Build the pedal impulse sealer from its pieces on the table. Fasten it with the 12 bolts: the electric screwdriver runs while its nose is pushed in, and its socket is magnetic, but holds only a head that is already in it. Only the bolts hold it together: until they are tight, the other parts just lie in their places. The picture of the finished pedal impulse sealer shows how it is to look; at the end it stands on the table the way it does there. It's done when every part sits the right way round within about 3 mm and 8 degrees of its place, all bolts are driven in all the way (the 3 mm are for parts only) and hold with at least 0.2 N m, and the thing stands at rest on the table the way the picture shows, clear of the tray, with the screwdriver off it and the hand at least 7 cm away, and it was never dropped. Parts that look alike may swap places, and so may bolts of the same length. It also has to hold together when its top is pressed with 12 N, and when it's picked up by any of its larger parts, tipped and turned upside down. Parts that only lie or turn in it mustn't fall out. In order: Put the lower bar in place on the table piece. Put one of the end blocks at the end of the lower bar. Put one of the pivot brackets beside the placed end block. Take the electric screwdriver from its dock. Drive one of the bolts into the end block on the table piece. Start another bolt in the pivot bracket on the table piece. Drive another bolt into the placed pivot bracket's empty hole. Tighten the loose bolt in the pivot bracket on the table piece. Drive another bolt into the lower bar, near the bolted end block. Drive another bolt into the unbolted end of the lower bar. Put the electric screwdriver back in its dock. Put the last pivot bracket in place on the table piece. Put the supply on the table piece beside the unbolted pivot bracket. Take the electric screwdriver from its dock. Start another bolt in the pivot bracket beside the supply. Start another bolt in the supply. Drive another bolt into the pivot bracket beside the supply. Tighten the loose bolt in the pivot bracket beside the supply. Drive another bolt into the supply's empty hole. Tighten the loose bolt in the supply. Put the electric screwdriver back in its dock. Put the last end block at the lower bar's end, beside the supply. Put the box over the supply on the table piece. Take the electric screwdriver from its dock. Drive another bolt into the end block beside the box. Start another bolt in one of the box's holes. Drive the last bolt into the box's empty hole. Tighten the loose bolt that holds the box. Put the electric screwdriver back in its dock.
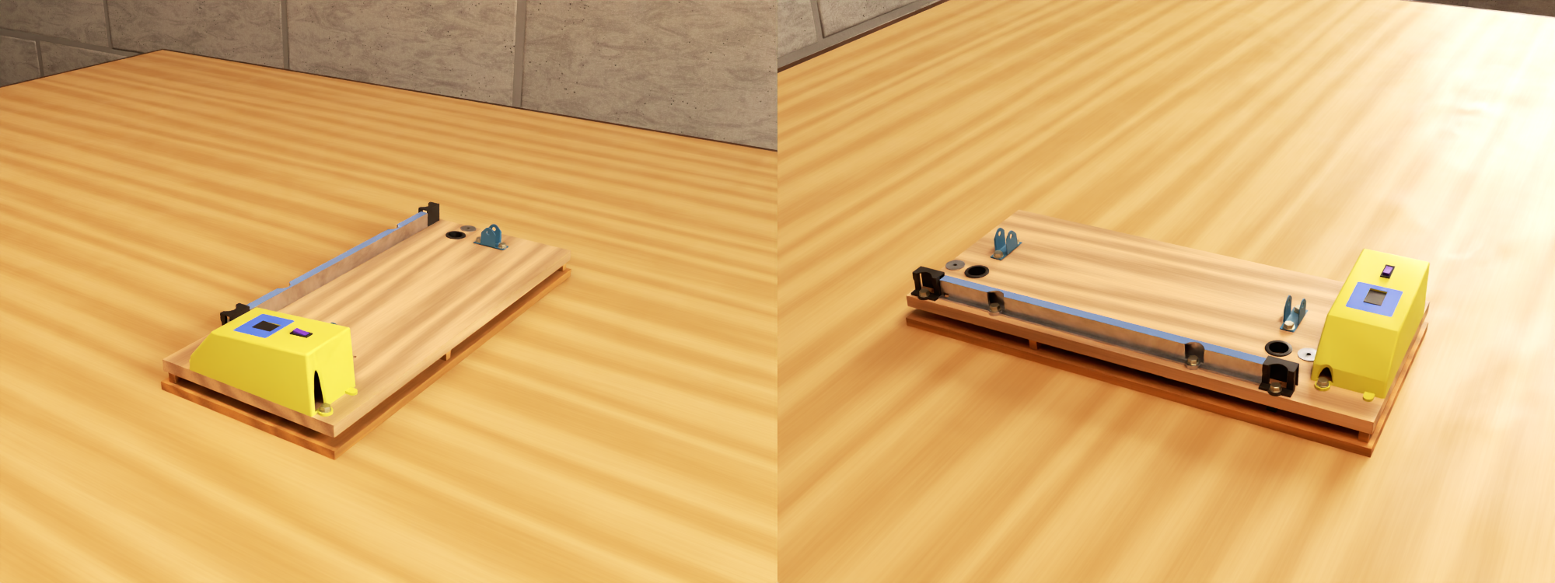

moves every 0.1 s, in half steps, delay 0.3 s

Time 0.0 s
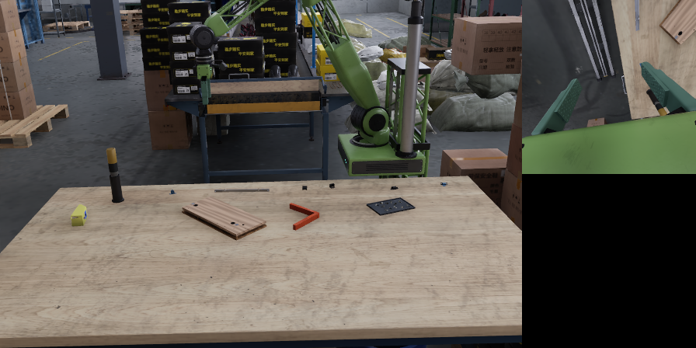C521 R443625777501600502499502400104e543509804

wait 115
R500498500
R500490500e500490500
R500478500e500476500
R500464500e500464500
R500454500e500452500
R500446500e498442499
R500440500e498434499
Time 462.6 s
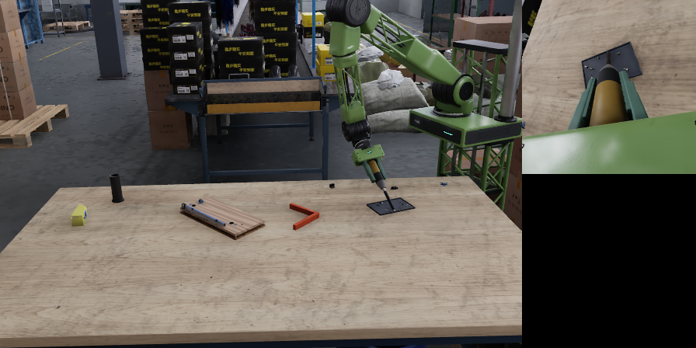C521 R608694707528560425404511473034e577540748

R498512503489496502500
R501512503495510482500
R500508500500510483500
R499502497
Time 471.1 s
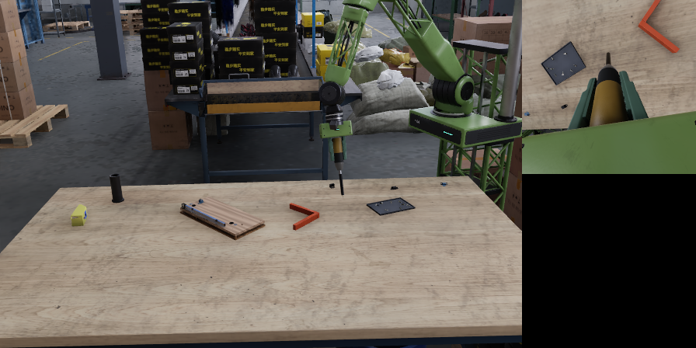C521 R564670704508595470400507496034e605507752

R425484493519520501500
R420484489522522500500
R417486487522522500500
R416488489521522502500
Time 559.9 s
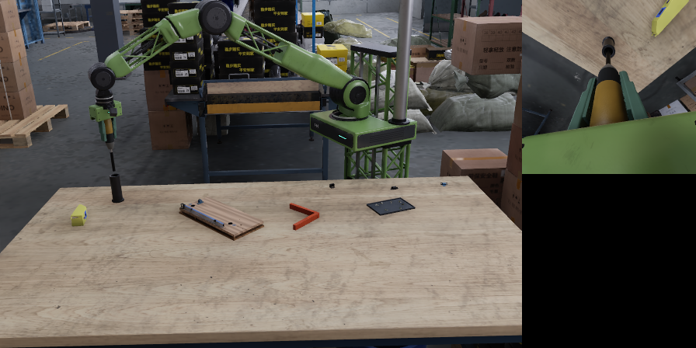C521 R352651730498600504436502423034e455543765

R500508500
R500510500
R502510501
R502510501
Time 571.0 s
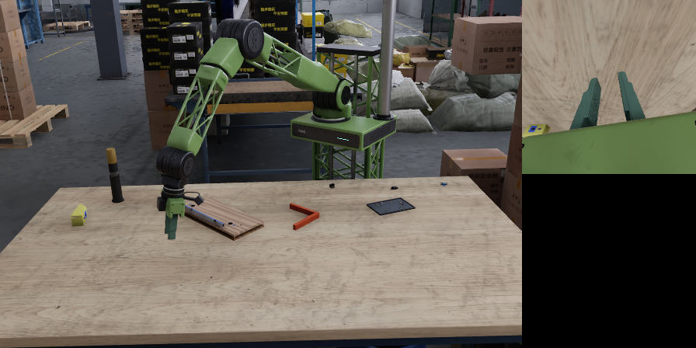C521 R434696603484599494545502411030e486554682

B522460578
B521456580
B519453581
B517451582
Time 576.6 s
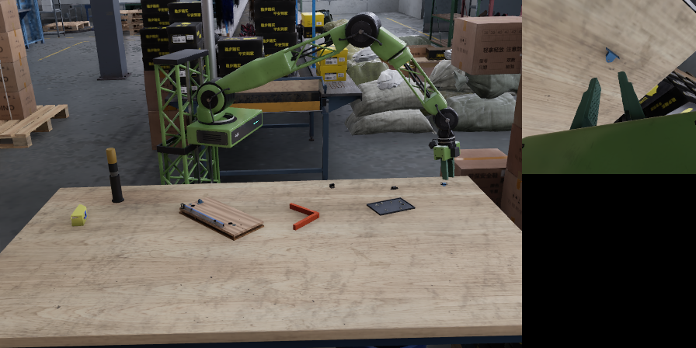C521 R682705733509599486578502562030e598560768

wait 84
R500498500
R500490500
R501480503502502501500
R498482506511508502500
R497492508519512504492
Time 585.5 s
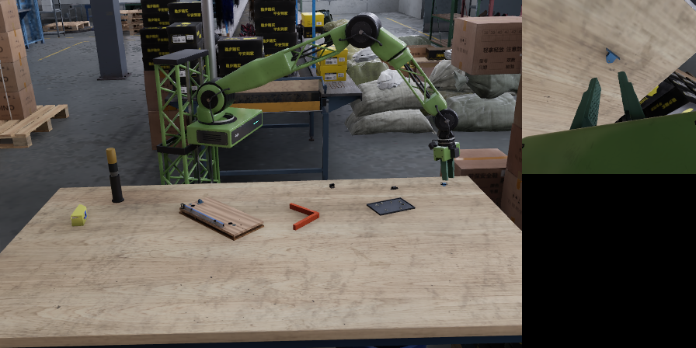C521 R682704733509599486578502562030e598559769

R497500508525516505500
R499502512527518506500
R500504510527520506500
R499506509529520508500
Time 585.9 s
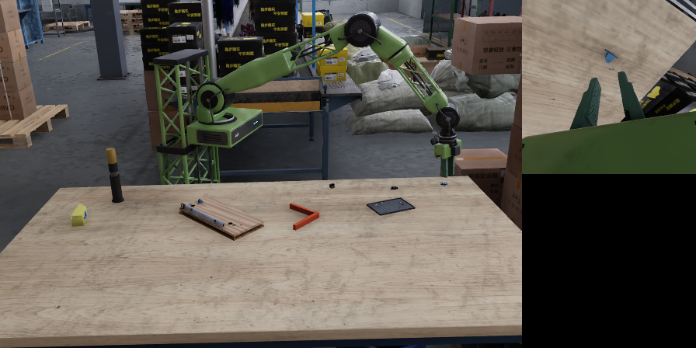C521 R681702734505600498583497555022e597559765

R500504507530520506500
R500502507530520506500
R497504508530518506500
R500504507528518505500
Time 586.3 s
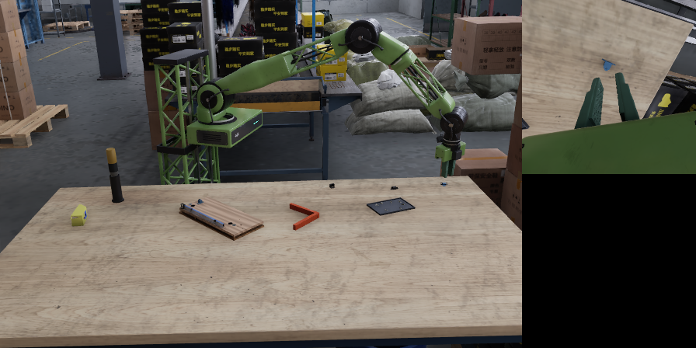C521 R681703737501598518591491540022e597565759

R499504509527520506500
R499504509529520508500
R498504506530520506500
R499502504530520506500
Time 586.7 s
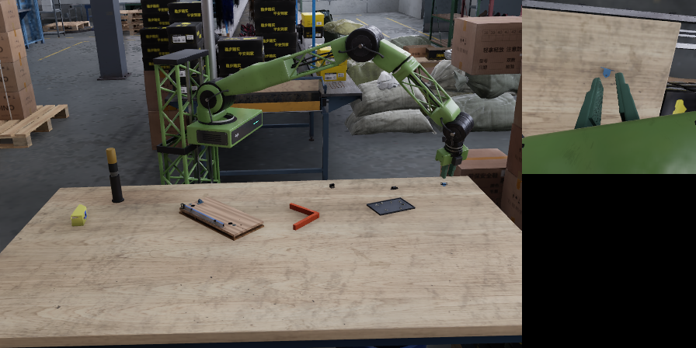C521 R680704739501592538596489524022e597572752

R498502506530520506500
R499504504530520506500
R500502507528518505500
R500504507527518506500
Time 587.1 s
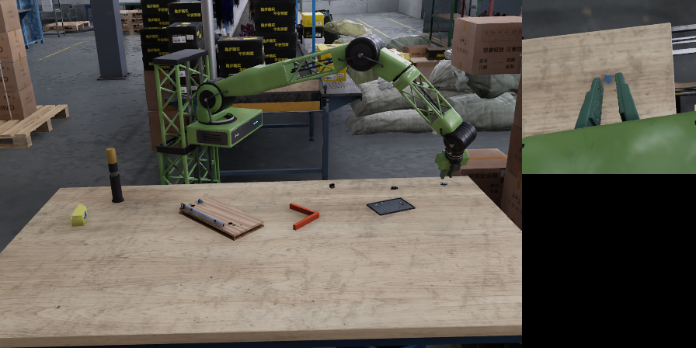C521 R680705740504582557599491506022e596579745

R501502506527518506500
R501502506527518506500
R501504506524516504500
R502504504519514504500
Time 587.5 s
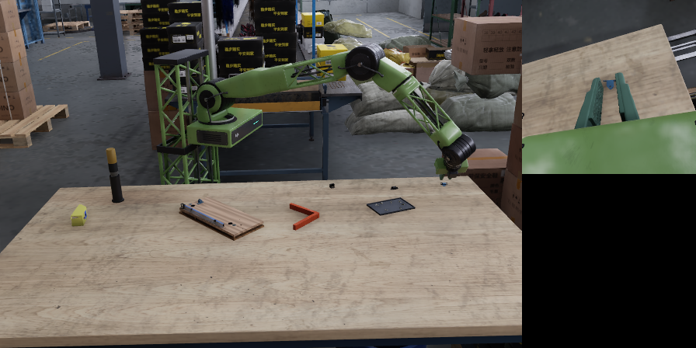C521 R680705742510567573599497489022e595586739

R501506503513510502500
R499512502507504500500
R499510502
R500504500502500501500
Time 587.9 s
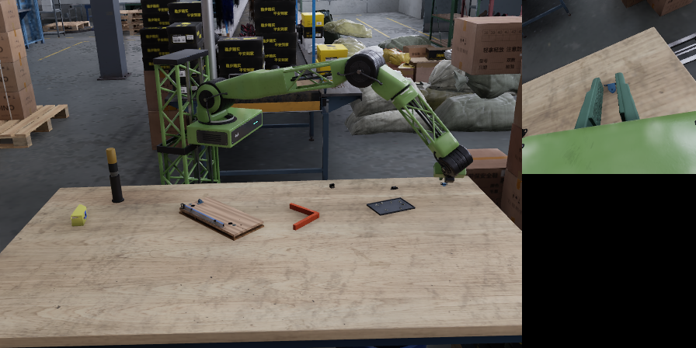C521 R680707743516558580598501480022e595591736

hold
hold
hold
hold
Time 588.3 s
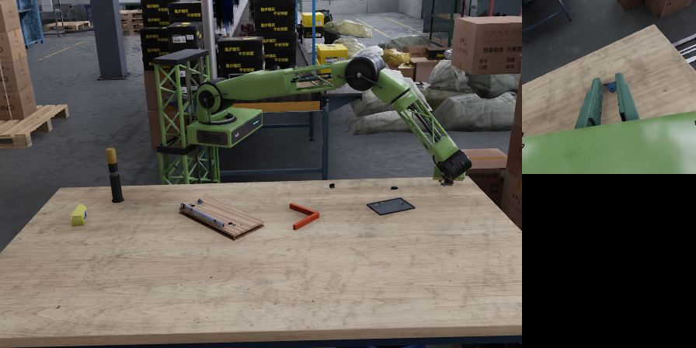C521 R680708743515557581598502480022e595593735

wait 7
R501504498500504500500
R503510499
R500512500500502500500
R500512500
R500508500
R500508500
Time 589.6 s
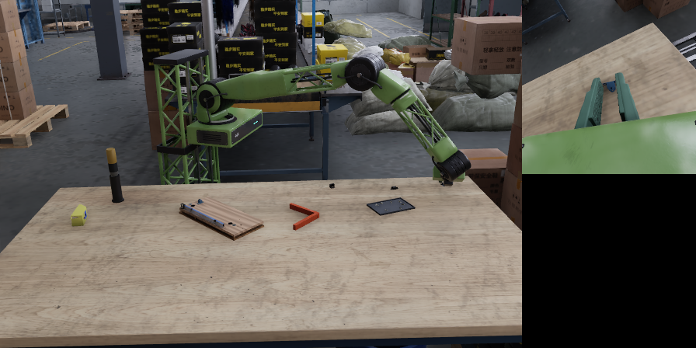C521 R680709743517557580598502478022e595594735

R500506500
hold
R500502500
R500504500
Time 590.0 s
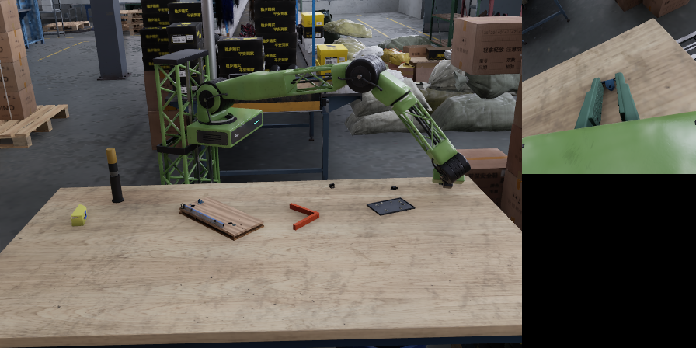C521 R680711743517557580597502478022e595595735

hold
R500502500
R498504499
hold
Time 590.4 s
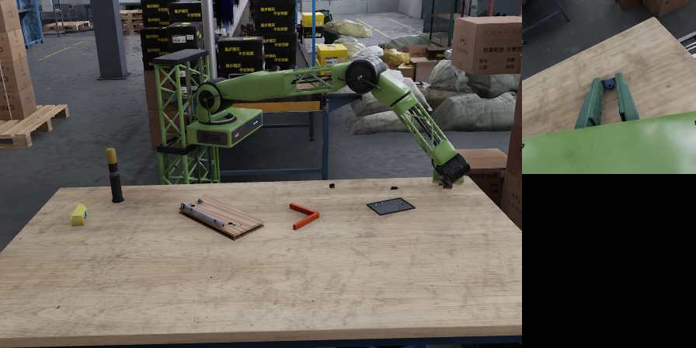C521 R680711743517557580598502478022e595595735

R500500500
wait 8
R500500500500500500487
R498500499
hold
hold
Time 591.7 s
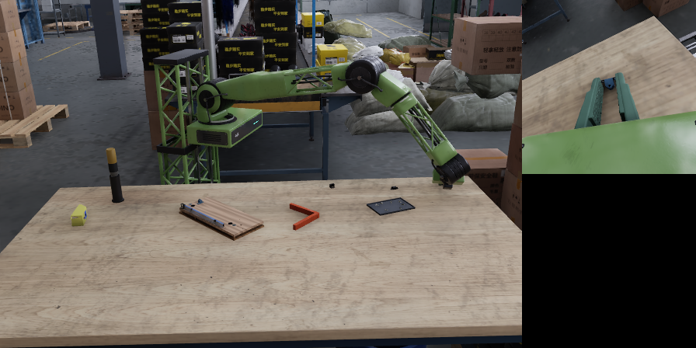C521 R680711743517557580597502478022e595595735

hold
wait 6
R500496500496500499500
R502492501492498502500
R500492500483496503500
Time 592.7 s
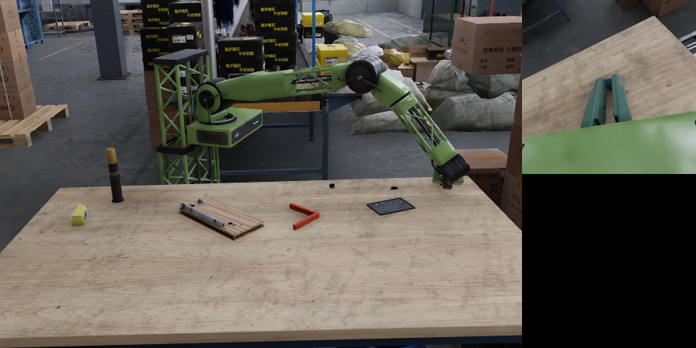C521 R680711743517557580597502478012e595595735

R499498497475494505500
R498498499471492507500
R498500499467492509500
R500498500464492507500
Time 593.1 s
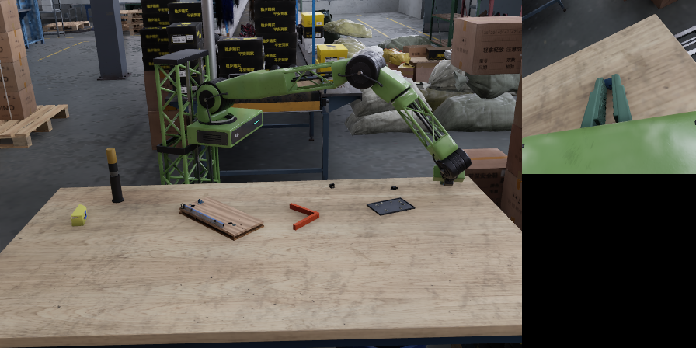C521 R680710742513569571598501481012e596589738

R498498499465492505500
R499500497465492505500
R499500497465492505500
R499498497465492505500
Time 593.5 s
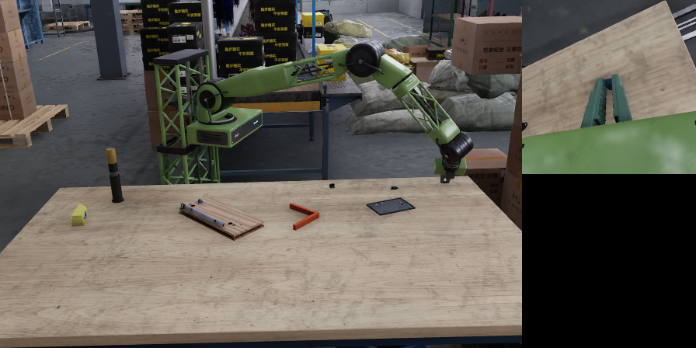C521 R680710742506583555599502486012e597580746

R498500496466490504500
R498502496464490502500
R499500497464492502500
R499502497464492502500
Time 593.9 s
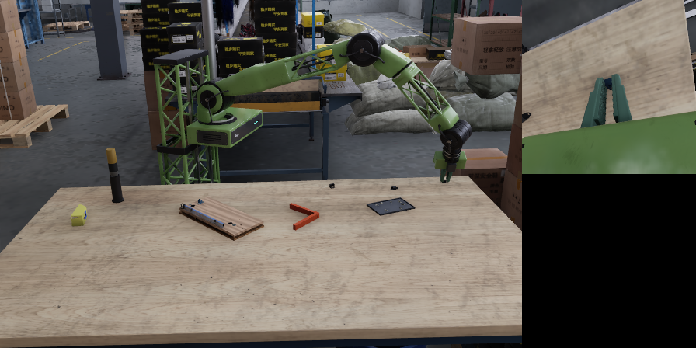C521 R679710740500596529600502493012e599573755

R498504496464492502500
R499502497466492501500
R499500497466492501500
R498502496464492500500
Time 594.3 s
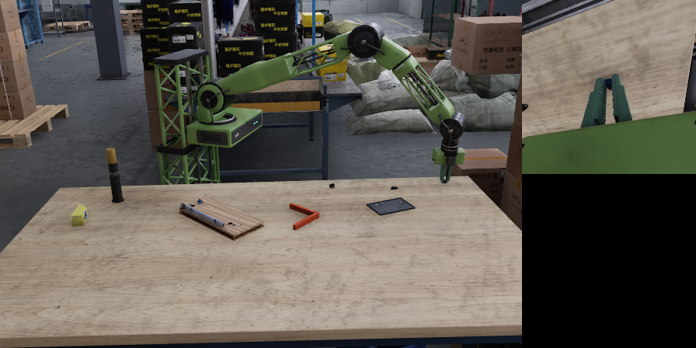C521 R679710739498600503600502499012e600567765

R498504496464492500500
R501502496467492499500
R501502496470492499500
R501502498472494498500
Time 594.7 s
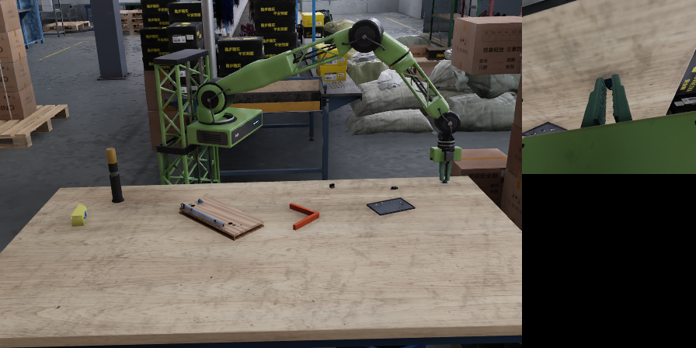C521 R679710738500597477600502505012e602564775

R499504497477496499500
R499504497484496499500
R498502499488498499500
hold
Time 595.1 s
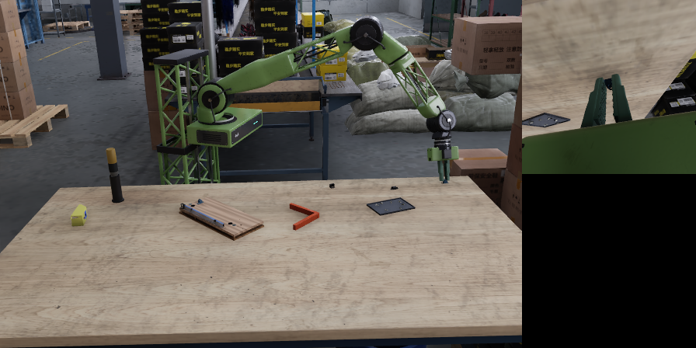C521 R680710738502592461600501509012e604564782

R501500498497500501500
R499500497
hold
hold
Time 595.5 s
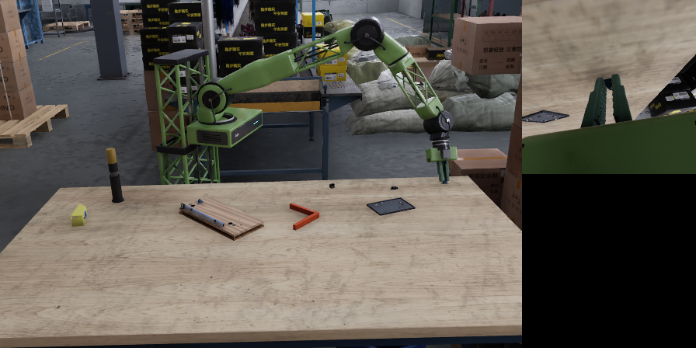C521 R680710738503590457599501510012e605565783

hold
R500504500
R500506500
R500506500
R500504500
R500504500
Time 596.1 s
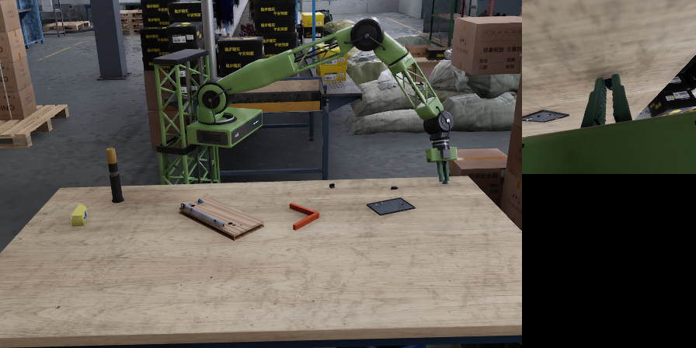C521 R680711738503590456599502510012e605565783

hold
R500502500
R500502500
R500502500
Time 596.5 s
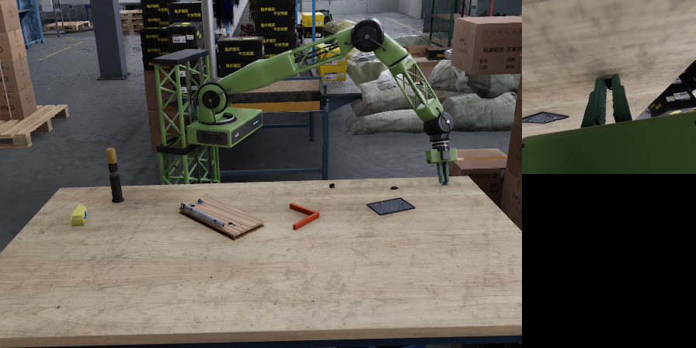C521 R680712738503590456599502510012e605566783

R500502500
R500504500
R500504500
R500500500
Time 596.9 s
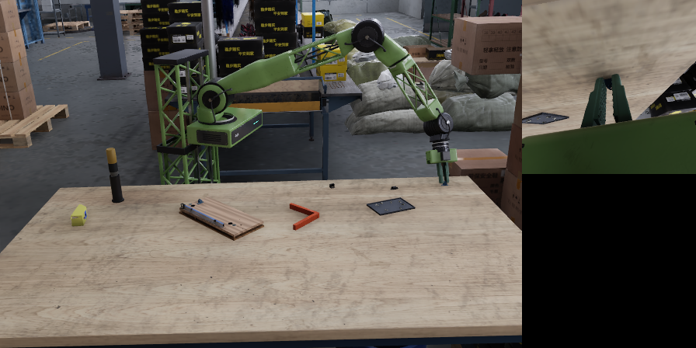C521 R680712738503590456599502510012e605566783

hold
hold
hold
hold
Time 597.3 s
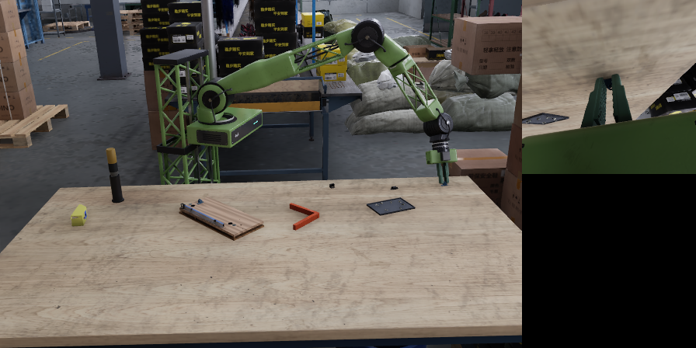C521 R680713738503590456599502510012e605566783

hold
hold
R500500500500500500507
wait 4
R500496500
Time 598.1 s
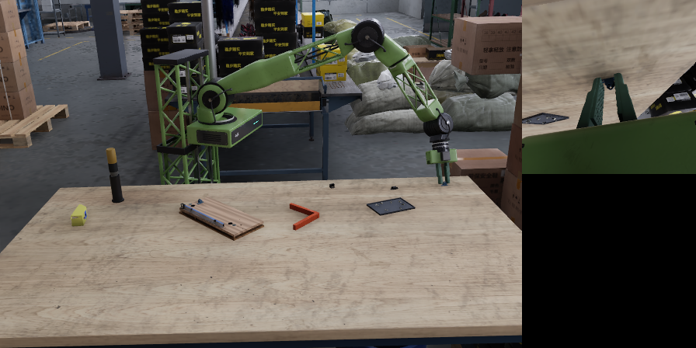C521 R680713738503590456599502510019e605566783

R499492502
R499484502500498500500
R502478501500496500500
R503482499502488504500
R502490501505478506505
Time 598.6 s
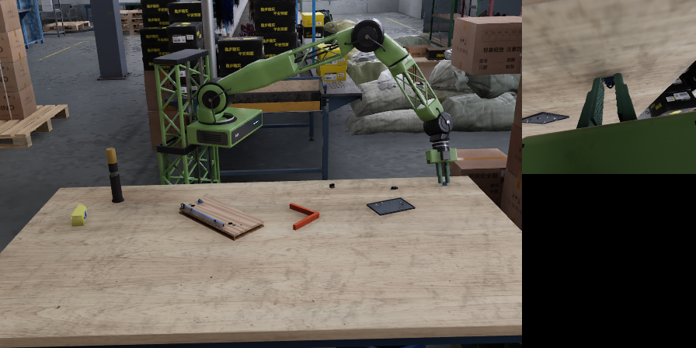C521 R680711738503590456599502511019e605565783

R500496500507470507500
R499496502507466507500
R499498502506466509497
R501498503506466509500
